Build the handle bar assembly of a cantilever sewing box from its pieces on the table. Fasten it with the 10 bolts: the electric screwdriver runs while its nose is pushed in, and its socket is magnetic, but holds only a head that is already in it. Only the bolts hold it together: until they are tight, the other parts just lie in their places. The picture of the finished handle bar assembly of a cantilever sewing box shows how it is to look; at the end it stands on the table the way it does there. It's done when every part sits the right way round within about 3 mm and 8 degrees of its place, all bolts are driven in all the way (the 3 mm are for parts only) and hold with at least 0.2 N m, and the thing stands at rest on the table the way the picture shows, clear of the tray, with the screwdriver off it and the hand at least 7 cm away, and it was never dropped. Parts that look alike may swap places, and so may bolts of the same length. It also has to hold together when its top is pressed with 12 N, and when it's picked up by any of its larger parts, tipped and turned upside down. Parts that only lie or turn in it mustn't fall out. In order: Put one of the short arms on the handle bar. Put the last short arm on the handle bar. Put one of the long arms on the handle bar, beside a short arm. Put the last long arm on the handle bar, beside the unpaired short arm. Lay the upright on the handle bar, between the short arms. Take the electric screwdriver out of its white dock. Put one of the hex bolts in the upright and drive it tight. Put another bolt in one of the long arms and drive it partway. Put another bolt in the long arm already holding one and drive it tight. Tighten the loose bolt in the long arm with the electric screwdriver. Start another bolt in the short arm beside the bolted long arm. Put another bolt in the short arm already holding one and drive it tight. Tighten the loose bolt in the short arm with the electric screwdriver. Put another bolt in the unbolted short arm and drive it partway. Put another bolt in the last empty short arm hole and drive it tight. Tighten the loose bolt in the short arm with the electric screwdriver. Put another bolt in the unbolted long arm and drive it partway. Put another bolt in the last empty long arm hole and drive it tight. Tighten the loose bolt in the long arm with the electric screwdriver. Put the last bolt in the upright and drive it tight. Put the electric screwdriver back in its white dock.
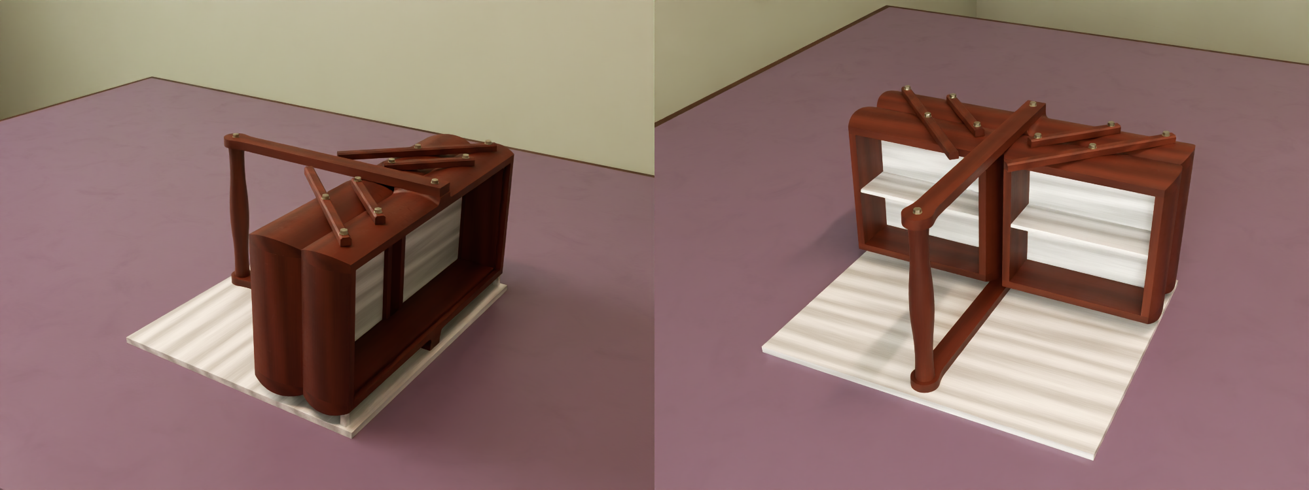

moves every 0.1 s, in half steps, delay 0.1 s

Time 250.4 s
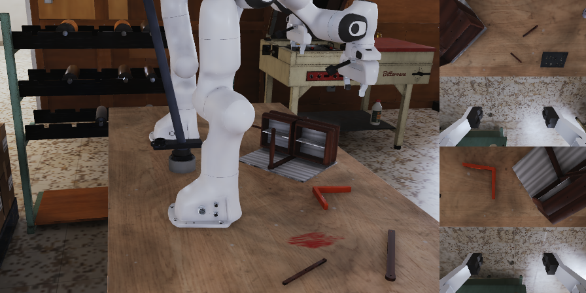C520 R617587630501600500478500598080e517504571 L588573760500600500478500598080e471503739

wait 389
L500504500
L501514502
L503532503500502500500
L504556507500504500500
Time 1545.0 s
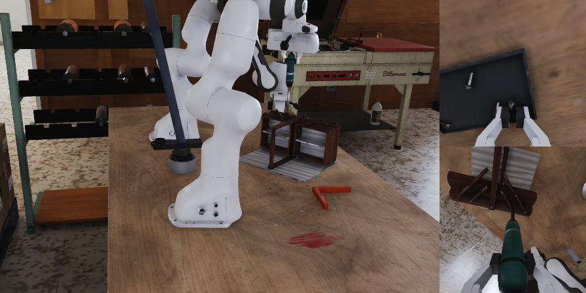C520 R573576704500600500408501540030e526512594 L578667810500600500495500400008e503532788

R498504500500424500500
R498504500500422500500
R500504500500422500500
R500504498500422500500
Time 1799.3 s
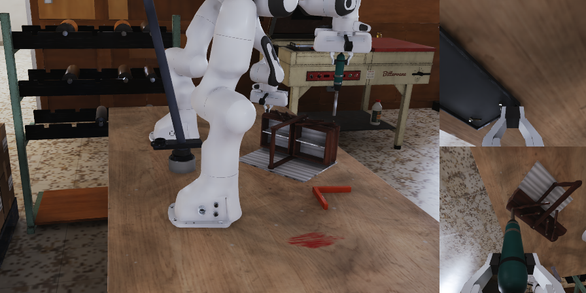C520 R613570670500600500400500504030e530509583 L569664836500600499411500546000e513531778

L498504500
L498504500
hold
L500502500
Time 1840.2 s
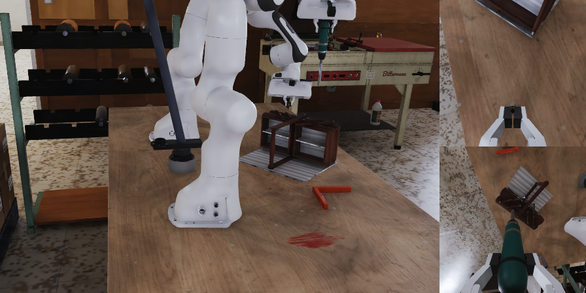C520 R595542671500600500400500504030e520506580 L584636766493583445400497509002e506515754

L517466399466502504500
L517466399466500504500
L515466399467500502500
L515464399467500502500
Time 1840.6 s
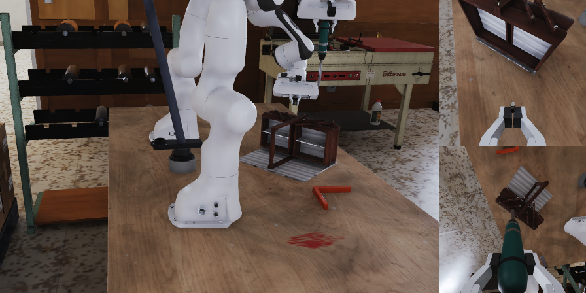C520 R595542671500600500400500504030e520506580 L588628742490566425401497510002e507515752

L516464397467502502500
L516464395467502502500
L516466395467500502500
L516466397467500502500
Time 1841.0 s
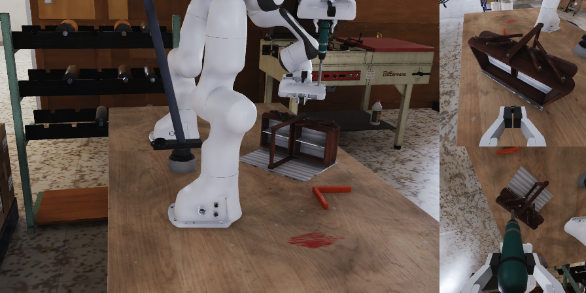C520 R595542671500600500400500504030e520506580 L591620720488547413401498512002e508516750

L515468399467500502500
L515466399468500502500
L514468396470500503500
L512470396475500502500
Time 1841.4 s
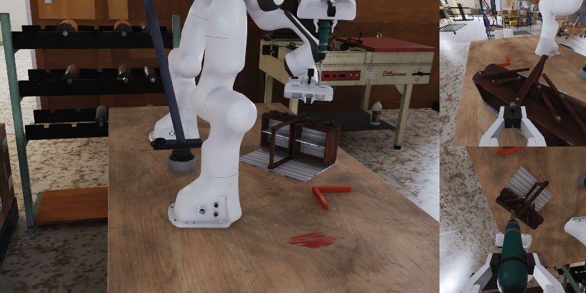C520 R595542671500600500400500504030e520506580 L594613699487527404401499513002e512518748

L509478397479498501500
L507490405487498501500
L502508418494498500500
L497518437
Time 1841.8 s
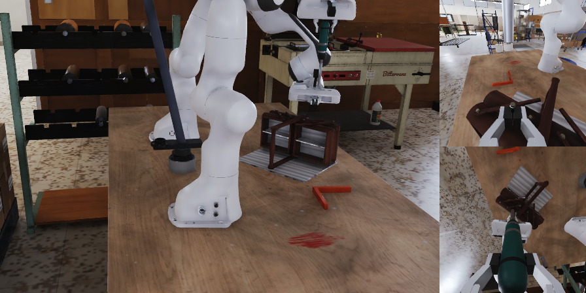C520 R595542671500600500400500504030e520506580 L596609678487515402401499513002e515520744

L496516458
L500508477
hold
L500502498
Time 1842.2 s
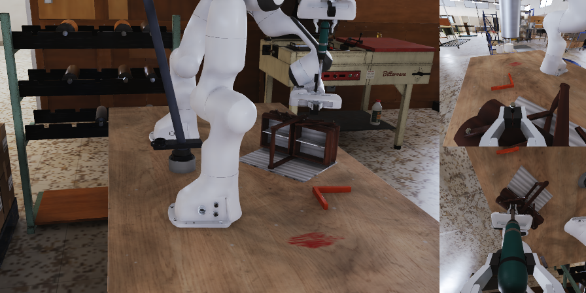C520 R595542671500600500400500504030e520506580 L595612670487514402401499513002e517522742

hold
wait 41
R500502500
R498510500
R498522500
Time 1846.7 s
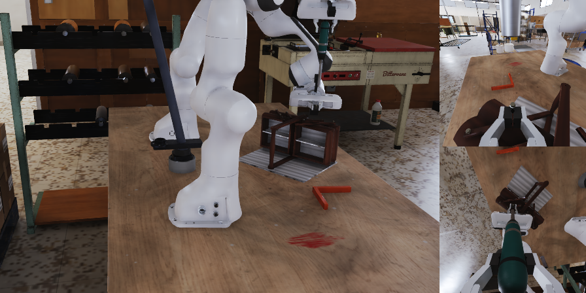C520 R595542671500600500400500504030e520506580 L595612670488514402401499513002e518522742

R499538498
R499550496
R499552496
R499544498
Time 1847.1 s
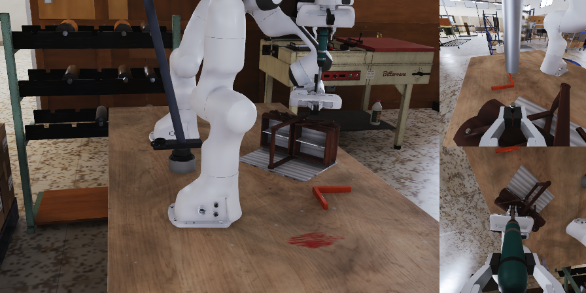C520 R595550671500600500400500504030e519505579 L595612670488514402401499512002e518522742

R498532500
R498516500
hold
R500498500
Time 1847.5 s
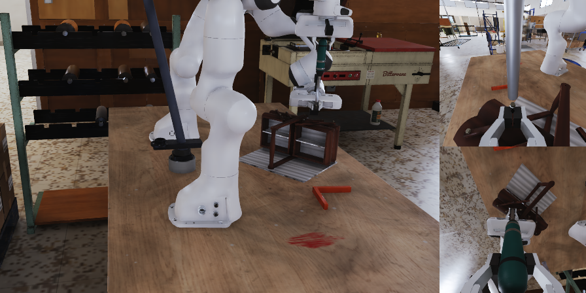C520 R595558670500600500400500504030e518505578 L595612670488514402401499513002e518522742

hold
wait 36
R500502500500506500500
R500508500500520500500
R500512500500532500500
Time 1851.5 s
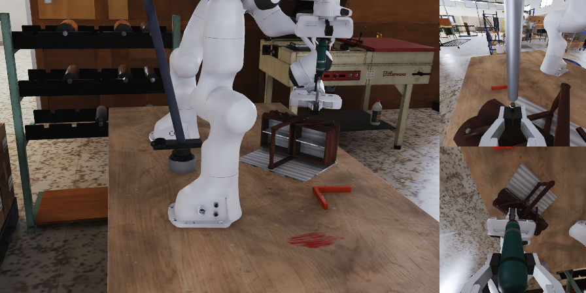C520 R595558670500600500400500505030e518505578 L595612670488514402401499512002e518522742

R500510500500538500500
R500506500500538500500
R500504500500536500500
R500504500500530500500
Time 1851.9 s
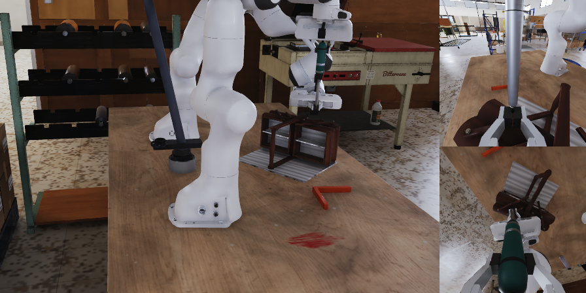C520 R595560670500600500405500531030e518505578 L595612670488514402401499512002e518522742

R500504500500516500500 L500498500
R500504500500516500500
R500504500500542500500
R500504500500560500500
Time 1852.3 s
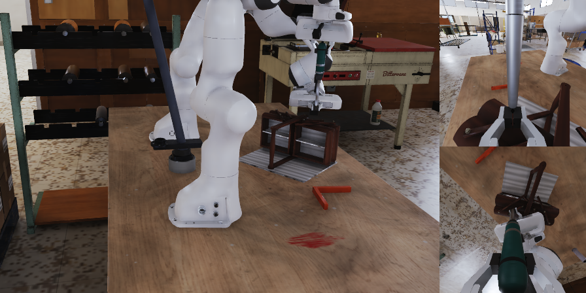C520 R595561670500600500411500545030e518505578 L595612670488514402401499512002e518522742

R500502500500520500500
R500502500500460500500
R500504500500428500500
R500504500500424500500
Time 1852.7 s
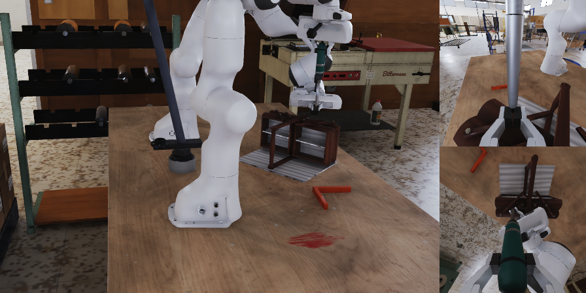C520 R595561670500600500417500556030e518505578 L595612670488514402401499513001e518522742

R498504501500424500500
R498500501500424500500
R498500500500424500500
R500500500500428500500
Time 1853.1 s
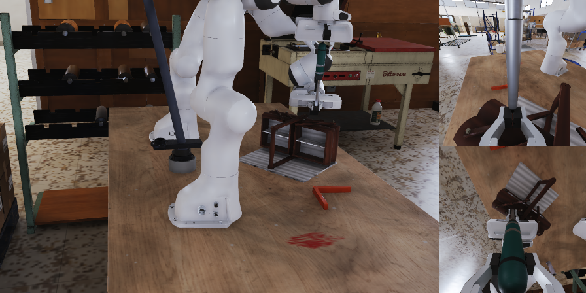C520 R595561671500600500400500502030e518505578 L595612670488514402401500512002e518522742

R500502500500476500500
R500502500500536500500
R500500498500570500500
R500500498500576500500
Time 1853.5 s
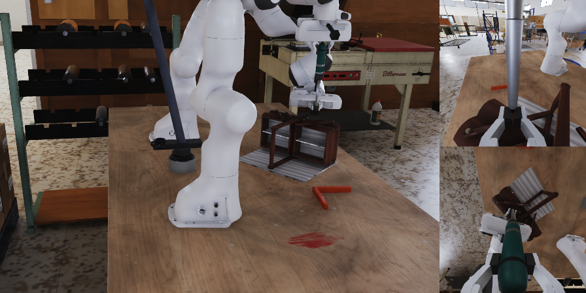C520 R595561671500600500401500486030e518505578 L595612670487514402401500513002e518522742

R500500498500576500500
R500502500500576500500
R500502500500576502500
R500500500500574502500
